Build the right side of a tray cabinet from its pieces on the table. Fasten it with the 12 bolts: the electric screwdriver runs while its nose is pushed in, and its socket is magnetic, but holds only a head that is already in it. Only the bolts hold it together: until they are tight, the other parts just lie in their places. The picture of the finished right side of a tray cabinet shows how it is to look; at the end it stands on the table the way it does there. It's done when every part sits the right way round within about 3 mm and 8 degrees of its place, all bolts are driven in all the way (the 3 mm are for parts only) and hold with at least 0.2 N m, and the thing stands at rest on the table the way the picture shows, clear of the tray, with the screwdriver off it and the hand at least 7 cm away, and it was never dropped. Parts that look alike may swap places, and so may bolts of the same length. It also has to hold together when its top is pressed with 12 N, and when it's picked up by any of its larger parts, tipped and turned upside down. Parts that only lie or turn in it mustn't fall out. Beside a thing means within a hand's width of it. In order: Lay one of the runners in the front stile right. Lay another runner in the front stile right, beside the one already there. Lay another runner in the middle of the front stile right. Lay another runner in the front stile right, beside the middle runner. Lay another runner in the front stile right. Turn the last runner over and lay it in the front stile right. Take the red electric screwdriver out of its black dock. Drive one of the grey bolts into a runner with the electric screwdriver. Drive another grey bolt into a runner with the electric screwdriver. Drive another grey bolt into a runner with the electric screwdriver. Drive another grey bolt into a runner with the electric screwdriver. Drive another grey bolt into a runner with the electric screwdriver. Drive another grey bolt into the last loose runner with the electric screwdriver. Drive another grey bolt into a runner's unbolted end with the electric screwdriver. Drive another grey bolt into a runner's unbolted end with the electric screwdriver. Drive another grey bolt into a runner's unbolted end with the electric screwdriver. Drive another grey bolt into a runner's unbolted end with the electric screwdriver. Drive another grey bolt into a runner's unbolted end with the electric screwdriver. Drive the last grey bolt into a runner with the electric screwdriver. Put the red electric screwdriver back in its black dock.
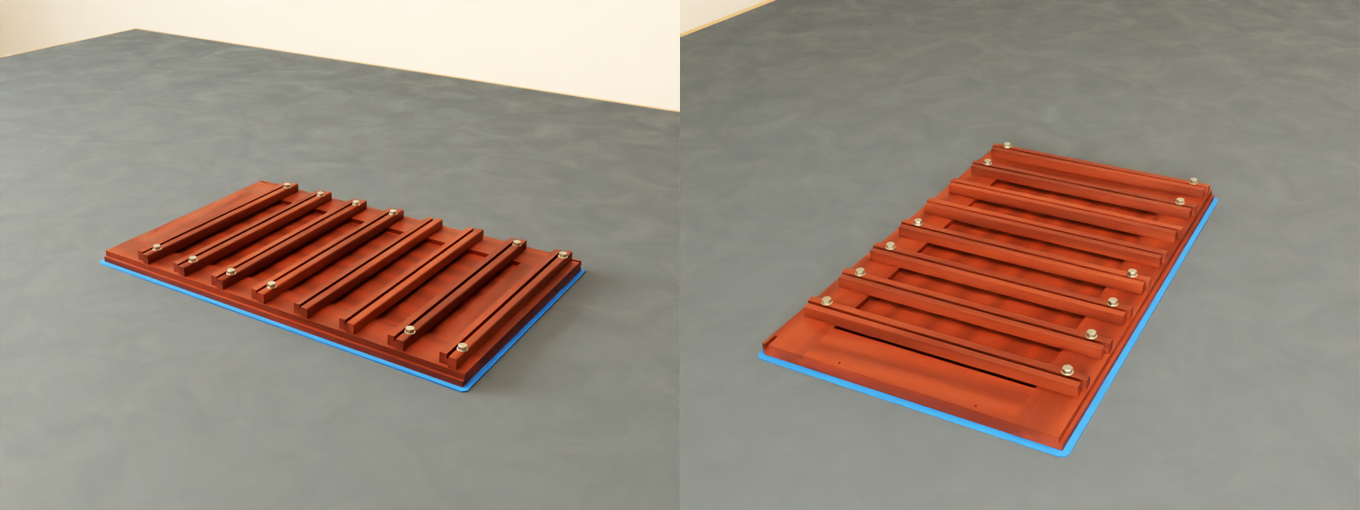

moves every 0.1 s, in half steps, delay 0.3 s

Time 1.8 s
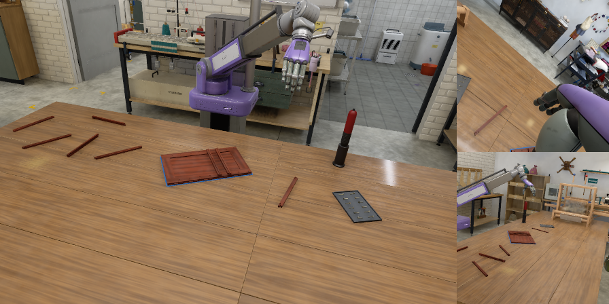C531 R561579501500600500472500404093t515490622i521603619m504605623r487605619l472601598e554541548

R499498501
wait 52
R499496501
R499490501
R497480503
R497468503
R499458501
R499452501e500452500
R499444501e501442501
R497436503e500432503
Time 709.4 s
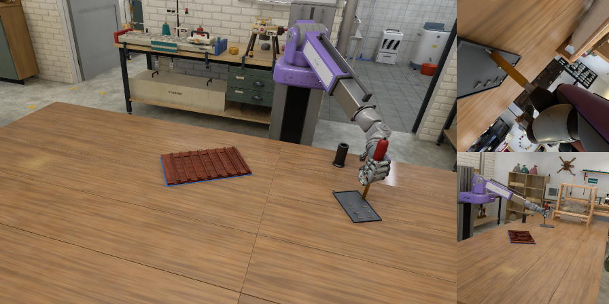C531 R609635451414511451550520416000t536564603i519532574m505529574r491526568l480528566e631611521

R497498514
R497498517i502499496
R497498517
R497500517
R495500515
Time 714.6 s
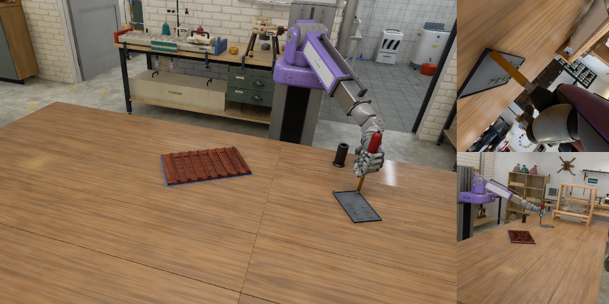C531 R609634460413510451550521416000t536564603i519532574m505529574r492526568l480528566e631610530

R495498489
R495498489
R495498489
R495498489i501499496r499500498
R496494493
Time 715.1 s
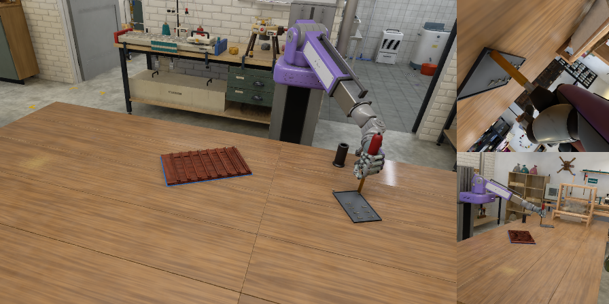C531 R609635458413511451550521416000t536564603i519532574m505529574r492526568l480528566e630610528

R497490497
R499484501
R499480501
R499482501
hold
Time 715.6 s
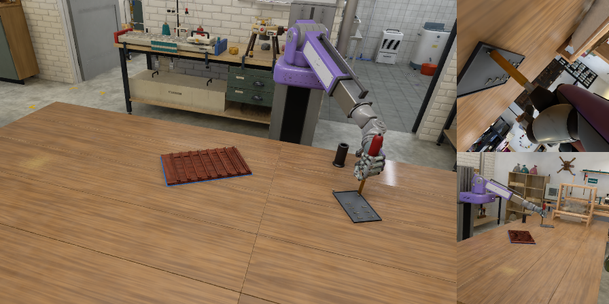C531 R608634456413511451550521416000t536564603i519532573m505529574r491526568l480528566e630610526

Rr500500499
hold
hold
hold
hold
Rr500500498
Ri501498497
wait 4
Ri501499496r501499499
hold
hold
Rr500500498
hold
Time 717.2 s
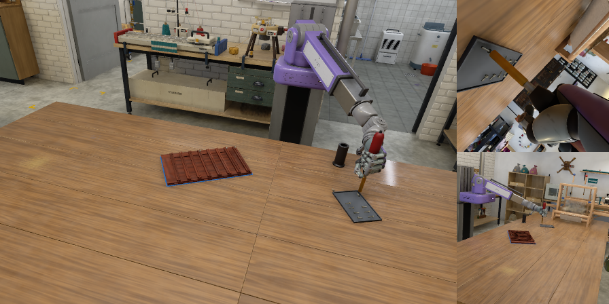C531 R608632456413510451550521416000t536564603i519532573m505529574r492526568l480528566e630608526

hold
Ri501500496
Rr499500499
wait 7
Rr500501498
hold
hold
R500494503
R501492504i500499497
R510486502506500497500
R521480502513500496500
R540478504521500496500
R556480509528500495500r500500499l502501486
R565484515533502494500
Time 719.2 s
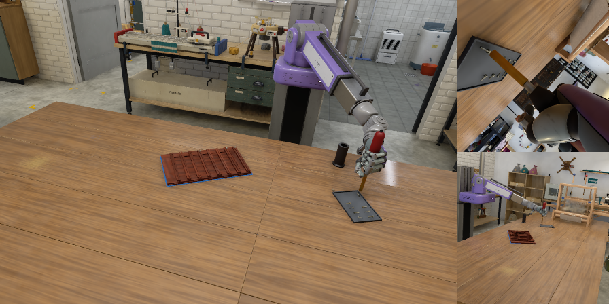C531 R609630456413512451550522416000t536564603i519532573m505529574r492526568l480528566e631605525

R563486520534502492500i501498497
R548490518527502493500r500499498
R534494515518500496500
R517496509511502497500
hold
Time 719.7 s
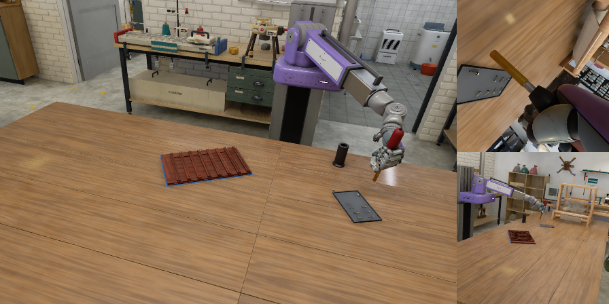C531 R623628459414526457551540424000t536564603i519531574m505529574r492526568l480528566e643593523

hold
Ri501499497r499500499
hold
hold
hold
hold
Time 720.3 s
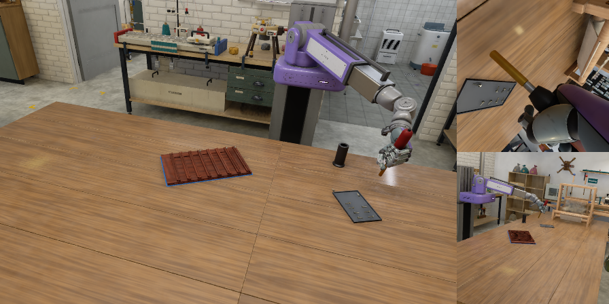C531 R627627460414530459550545426000t536564603i519532573m505529574r491526568l480528566e645591522

Ri501500496
hold
hold
Rr500500498
hold
hold
hold
hold
Ri502499497
hold
hold
Rr500500499
hold
Ri501499497
hold
hold
Ri500499496
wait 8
R499496501499500499500
R492494500494502500500
R482490495492508500500i501499497
R468486492484516501500
R456484489479522504500
R449486491476524507500
R446492493476526507500
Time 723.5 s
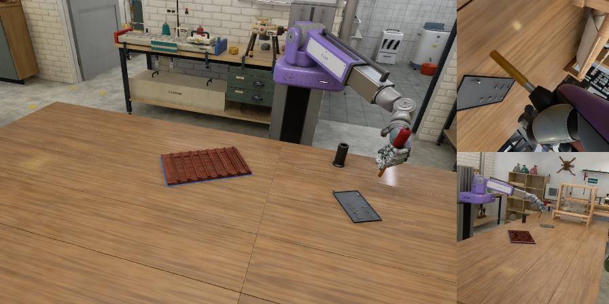C531 R623626459411527462546540421000t536564603i519531573m505529574r492526568l480528566e644592521

R448498498477526508500
R453504501479524510500r501500498l501501486
R459512504481522510500
R466518505486518508500
R477524505491512506500l502501486
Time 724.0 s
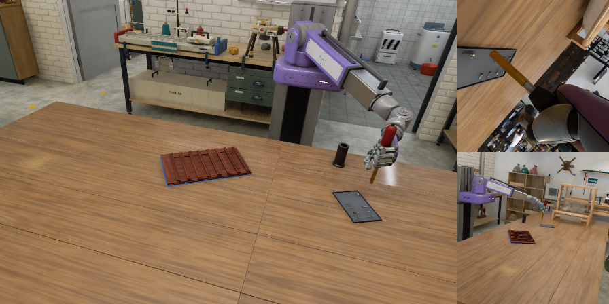C531 R612625458404516476527527408000t536564603i519531574m505529574r492526568l480528566e642598518

R487526504496506501500
R494522500r499500499
R497516500
R499506501
hold
